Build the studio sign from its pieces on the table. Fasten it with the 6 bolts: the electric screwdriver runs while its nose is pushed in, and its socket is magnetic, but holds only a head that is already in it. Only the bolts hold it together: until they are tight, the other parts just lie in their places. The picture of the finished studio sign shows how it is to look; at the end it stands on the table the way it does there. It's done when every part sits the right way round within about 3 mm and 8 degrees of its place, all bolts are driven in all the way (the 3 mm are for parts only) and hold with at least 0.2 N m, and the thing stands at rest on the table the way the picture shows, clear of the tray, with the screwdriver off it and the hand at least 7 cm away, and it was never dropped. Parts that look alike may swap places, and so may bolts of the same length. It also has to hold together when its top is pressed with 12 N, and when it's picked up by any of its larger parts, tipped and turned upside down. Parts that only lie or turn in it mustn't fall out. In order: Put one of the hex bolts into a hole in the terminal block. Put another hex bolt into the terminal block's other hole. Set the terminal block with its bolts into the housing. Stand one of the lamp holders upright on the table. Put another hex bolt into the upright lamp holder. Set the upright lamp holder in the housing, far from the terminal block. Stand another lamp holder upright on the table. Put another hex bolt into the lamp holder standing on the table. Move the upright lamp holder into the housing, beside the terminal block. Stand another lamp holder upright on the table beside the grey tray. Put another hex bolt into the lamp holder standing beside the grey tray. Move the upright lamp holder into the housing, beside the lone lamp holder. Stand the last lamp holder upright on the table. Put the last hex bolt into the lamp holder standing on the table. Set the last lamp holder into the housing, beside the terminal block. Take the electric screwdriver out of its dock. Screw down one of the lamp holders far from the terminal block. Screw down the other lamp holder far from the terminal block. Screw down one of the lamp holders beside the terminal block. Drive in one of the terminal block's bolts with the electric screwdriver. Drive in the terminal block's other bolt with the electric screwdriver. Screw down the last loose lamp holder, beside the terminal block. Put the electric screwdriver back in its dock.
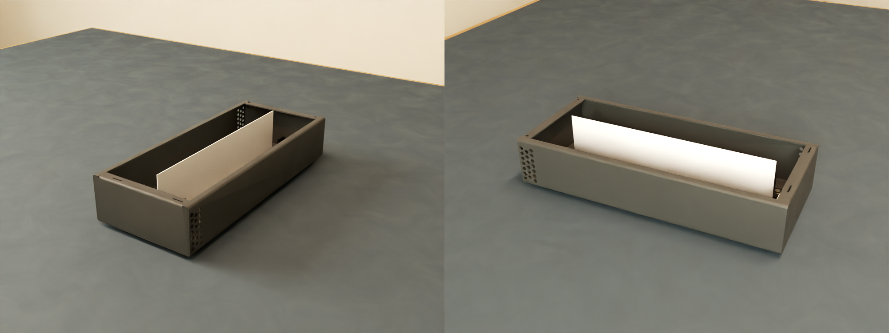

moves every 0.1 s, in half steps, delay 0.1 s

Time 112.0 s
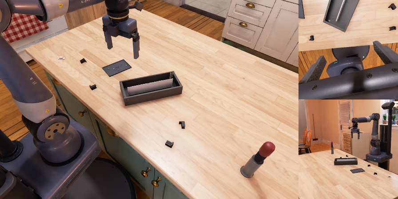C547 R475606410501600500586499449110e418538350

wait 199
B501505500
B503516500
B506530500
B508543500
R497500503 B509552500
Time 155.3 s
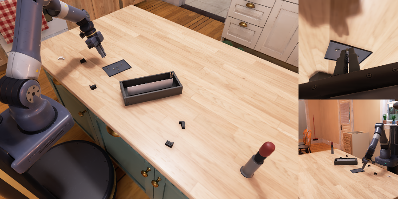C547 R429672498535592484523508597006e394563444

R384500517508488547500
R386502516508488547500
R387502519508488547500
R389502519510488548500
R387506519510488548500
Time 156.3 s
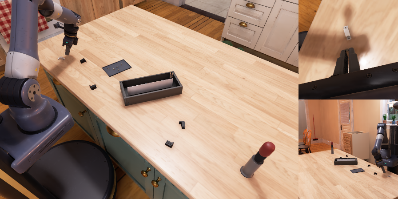C547 R372675508459591497496502600006e388565446

R484512502
R496508498
hold
hold
hold
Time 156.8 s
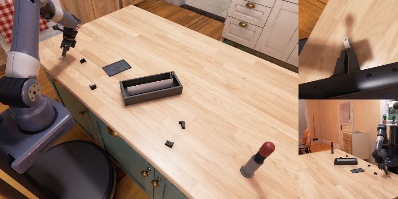C547 R366678509452588498495500600006e388568449

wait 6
R501502498
R501506498
R501508498
R503510497
R505510498
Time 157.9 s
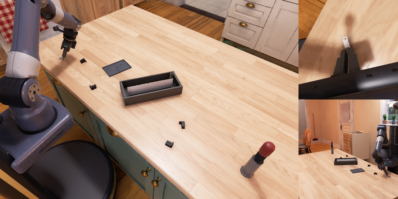C547 R366680509452588498495500600006e388569450

R503510497
R503508499
R501504498
R499502497
R497500497
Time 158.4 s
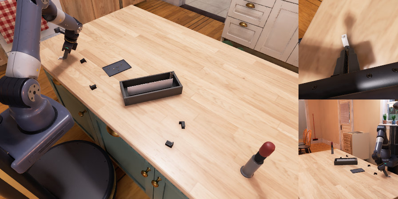C547 R367682509452588498495500600006e389570451

R496500498
R496500500
R497502501
R498502499
hold
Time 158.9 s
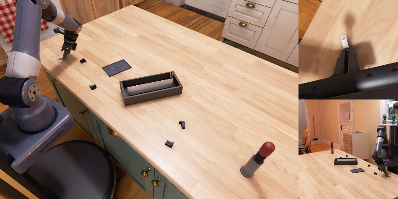C547 R366683509452588498495500600006e388571451

R502500496
hold
hold
R501502498
R501504498
